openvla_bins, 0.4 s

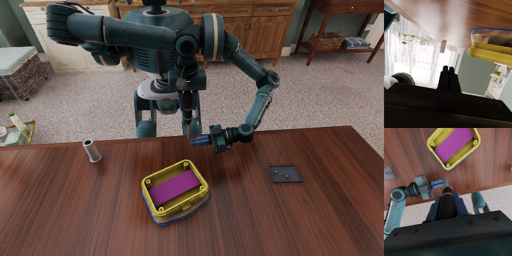R -14 -74 683, 0 73 68, -100 6 -5, 30. L 5 58 812, -98 18 7, 8 68 -73, 3. Base. Camera 1462, 0 -73 -68

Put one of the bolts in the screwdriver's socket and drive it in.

128 128 128 128 128 128 0 124 128 126 128 128 128 0 128 128 128
